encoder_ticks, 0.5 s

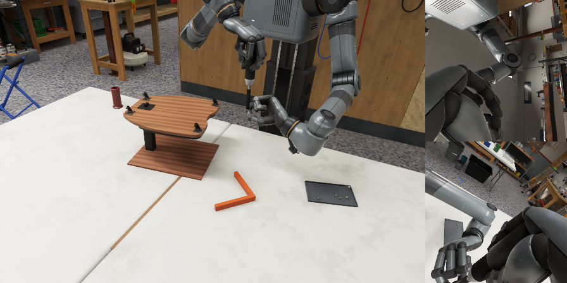R joints 53 10 -36 103 65 -85 -14, 478 161 1131, -1 11 -99, 0 99 11, 18, tips 11 28 123, 25 65 124, 6 61 124, -14 43 57. L joints 4 22 9 87 127 -98 -141, 478 161 983, 50 -86 -9, 68 45 -57, 0, tips 18 -40 108, 24 -51 109, 6 -44 67, -13 -42 59. Torso joints 739. Base. Camera 1197 638 1406, -64 -55 -54, -66 75 2
2651,2165,1638,3221,2788,1078,1891,18,11,28,123,25,65,124,6,61,124,-14,43,57,2088,2294,2154,3040,3498,934,441,0,18,-40,108,24,-51,109,6,-44,67,-13,-42,59,739,0,0,2048

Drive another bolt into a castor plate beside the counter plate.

2609,2171,1580,3314,2581,1093,2151,4,19,64,108,24,48,117,6,47,116,-13,42,57,2087,2294,2154,3042,3498,935,442,0,18,-43,106,24,-47,106,6,-44,67,-13,-42,59,739,0,0,2048
